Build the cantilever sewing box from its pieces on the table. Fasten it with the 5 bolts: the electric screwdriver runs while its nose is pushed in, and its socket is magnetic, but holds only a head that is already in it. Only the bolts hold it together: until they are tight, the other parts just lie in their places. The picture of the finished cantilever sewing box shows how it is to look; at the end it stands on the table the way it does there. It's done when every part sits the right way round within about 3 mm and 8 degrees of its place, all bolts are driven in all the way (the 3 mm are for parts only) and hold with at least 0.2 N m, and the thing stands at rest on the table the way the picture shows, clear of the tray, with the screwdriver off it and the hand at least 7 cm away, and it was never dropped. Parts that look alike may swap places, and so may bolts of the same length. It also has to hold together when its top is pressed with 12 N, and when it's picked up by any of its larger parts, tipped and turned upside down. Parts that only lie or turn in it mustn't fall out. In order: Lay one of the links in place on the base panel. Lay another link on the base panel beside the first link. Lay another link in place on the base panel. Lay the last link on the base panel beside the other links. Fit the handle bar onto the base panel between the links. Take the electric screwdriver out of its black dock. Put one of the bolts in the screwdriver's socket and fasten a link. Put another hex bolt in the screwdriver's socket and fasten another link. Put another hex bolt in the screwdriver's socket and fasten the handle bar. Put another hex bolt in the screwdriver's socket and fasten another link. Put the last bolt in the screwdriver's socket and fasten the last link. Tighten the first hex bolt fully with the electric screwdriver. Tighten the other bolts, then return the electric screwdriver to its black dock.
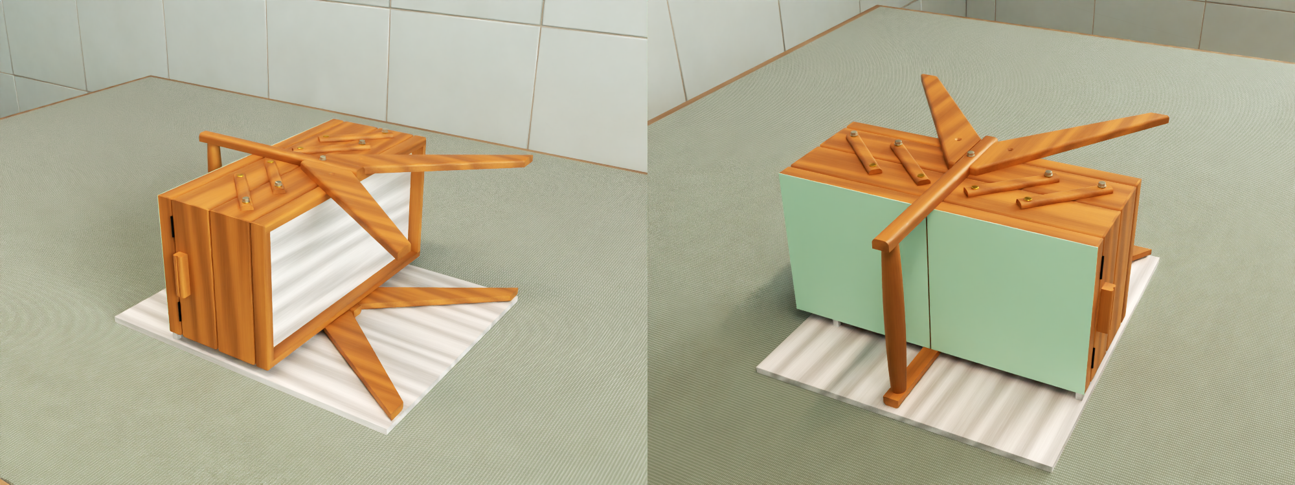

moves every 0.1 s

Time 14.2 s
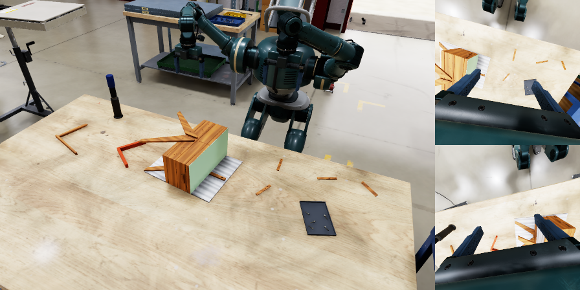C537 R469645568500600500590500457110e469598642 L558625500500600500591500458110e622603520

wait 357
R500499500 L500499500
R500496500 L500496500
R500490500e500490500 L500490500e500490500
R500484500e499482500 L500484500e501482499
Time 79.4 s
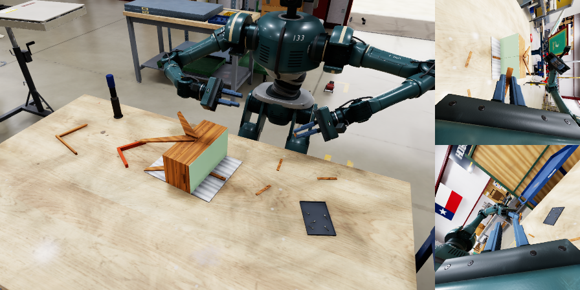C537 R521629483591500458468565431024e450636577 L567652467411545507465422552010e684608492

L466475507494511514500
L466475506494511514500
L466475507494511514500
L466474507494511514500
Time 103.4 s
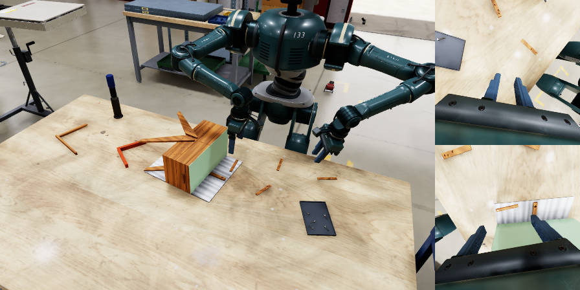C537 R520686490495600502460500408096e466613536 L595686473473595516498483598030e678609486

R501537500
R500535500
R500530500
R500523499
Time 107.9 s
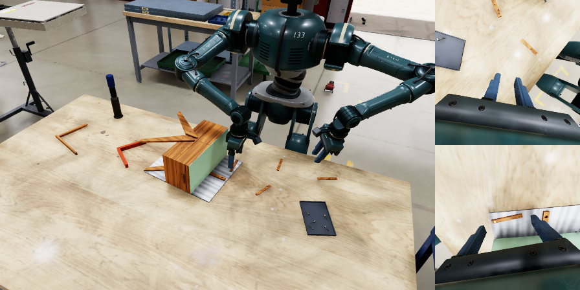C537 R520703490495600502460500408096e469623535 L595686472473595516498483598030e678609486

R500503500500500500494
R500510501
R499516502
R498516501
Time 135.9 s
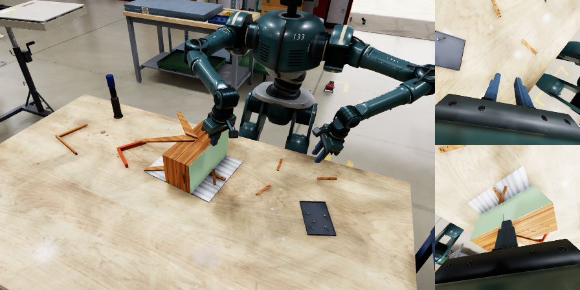C537 R498666467481596522425501433000e480603524 L595686472473595516498483598030e678610486

R504539496502496502500
R499546500
R497546501
R498546501
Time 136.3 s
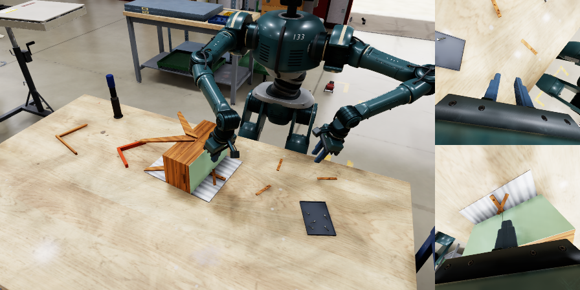C537 R498685466480595523427501432000e485613522 L595686472473595516498483598030e678610486

R498547502
R499543502
R498536502
R498527501
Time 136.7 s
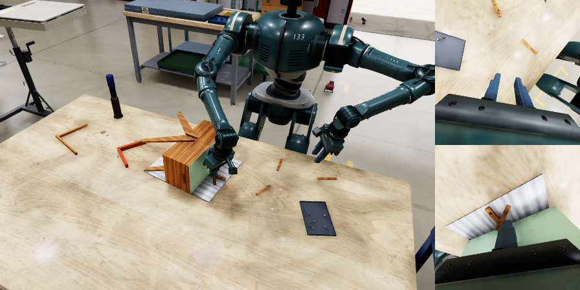C537 R497703467480595523427501432000e489624522 L595686472473595516498483598030e678610486

R498519501
R499511501
hold
hold
hold
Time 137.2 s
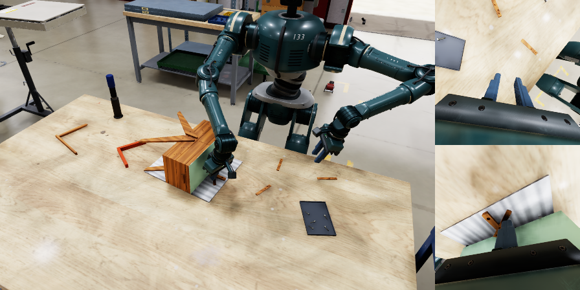C537 R497707468480595523427501432000e491627522 L595686472473595516498483598030e678610486

hold
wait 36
R500501500
R500503500
R500504500
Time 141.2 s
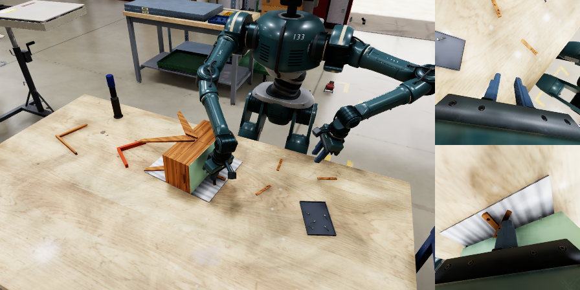C537 R497708468480595523427501432000e491627522 L595686472473595516498483598030e678610486

R500504499
R500504499
R500504500
R500504501
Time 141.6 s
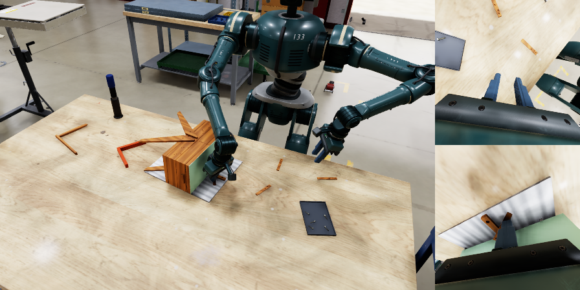C537 R497709467480595523427501432000e493628522 L595686473473595516498483598030e678610486

R500504500
hold
R500504498500499500500
R500503495499498500500
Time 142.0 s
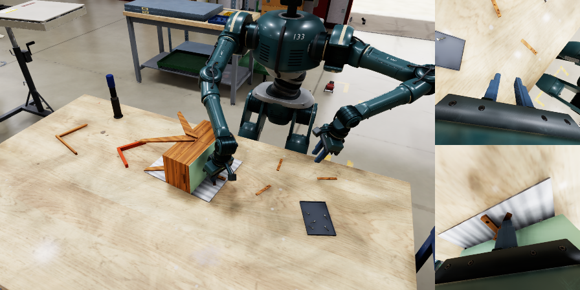C537 R497709467480595522427501431000e493628522 L595686473473595516498483599030e678610486

R500503493499498499500
R500503494499498499500
R500502494498497499500
R500502494498496499500
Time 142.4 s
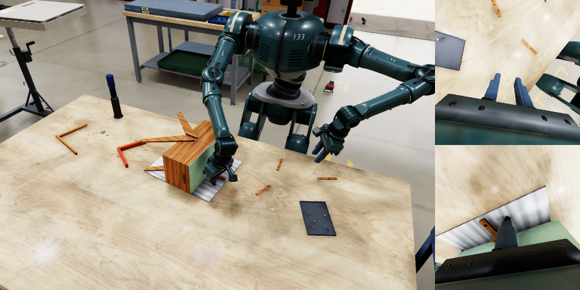C537 R497710464480596520430500428000e495629521 L595686473473595516498483598030e678610486

R500502494499495499500
R501502494499495498500
R501502494498495498500
R501503495498495498500
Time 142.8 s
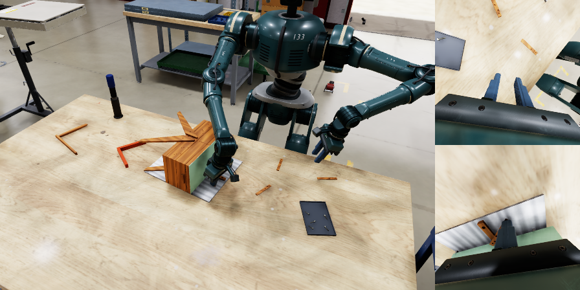C537 R497710462481597516436501423000e496629521 L595686473473595516498483598030e678610486

R501502495498494498500
R502502495498494498500
R502502495498494498500
R503502495498494498500
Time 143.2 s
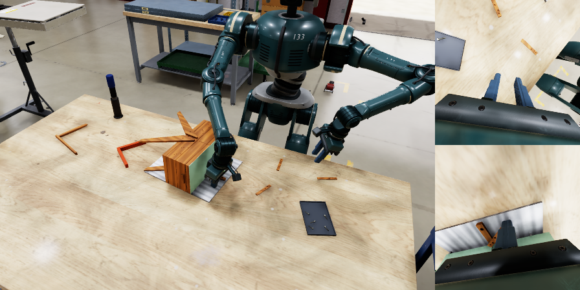C537 R498711460483598512443500418000e496629521 L595686473473595516498483598030e678610486

R503502495498495498500
R503502496499495497500
R503502496499495497500
R503502496499495498500
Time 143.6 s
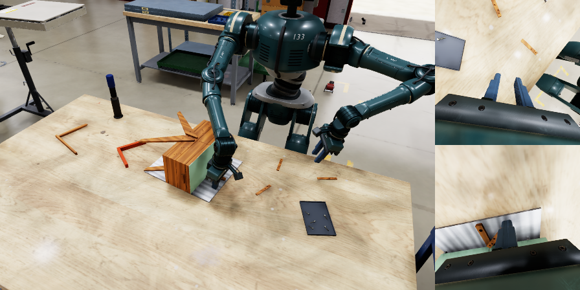C537 R499711458485598509450501414000e495629521 L595686473473595516498483598030e678610486

R503502497499495498500
R503502497498496498500
hold
R502502499
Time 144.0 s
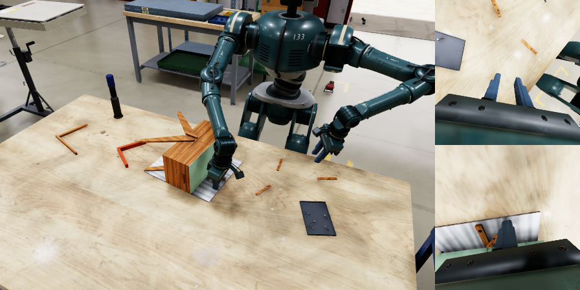C537 R500711457486599507454500411000e495629521 L595686473473595516498483598030e678610486

hold
hold
hold
hold
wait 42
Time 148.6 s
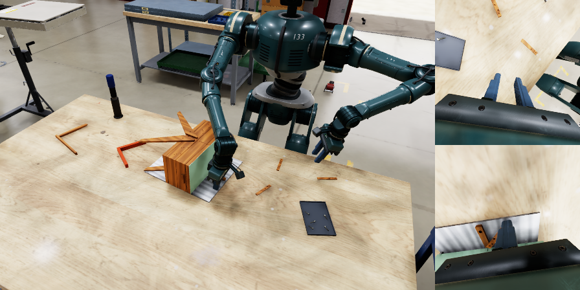C537 R500711457487599507454500411000e495629521 L595686473473595516498483598030e678610486

hold
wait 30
R500501500500500500527
R500497501501501500500
R500493501501503500500
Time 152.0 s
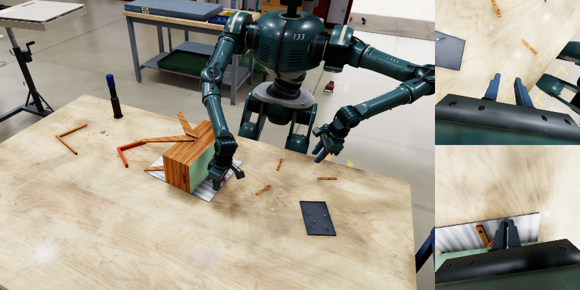C537 R500710457487599508454501411010e495629521 L595686472473595516498483598030e678610486

R499493501500507500500
R499496502500510500500
R500498502500511500500
R501497502501511501500
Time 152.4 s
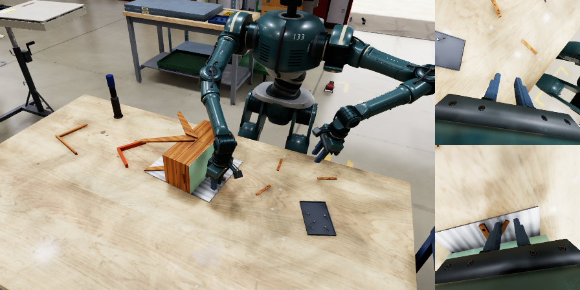C537 R500708458488599509442501418027e494628521 L595686472473595516498483598030e678610486

R501497503501511501500
R500498502500510500500
R499498502500510500500
R500498503501511500500
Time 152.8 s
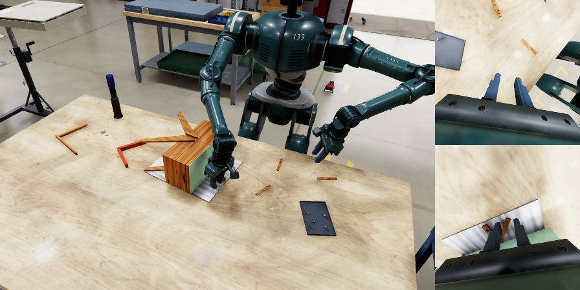C537 R500707459489599512430501429027e494627521 L595686472473595516498483598030e678610486

R501499502501511500500
R501499502500510501500
R500498502500510501500
R499498502501511500500
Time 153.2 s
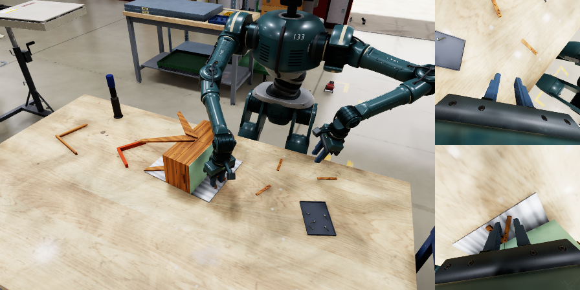C537 R501706460490598514419501441027e494627521 L595686472473595516498483598030e678610486

R501498501501511500500
R501499502500510501500
R500499502500508501500
R500499501501506500500
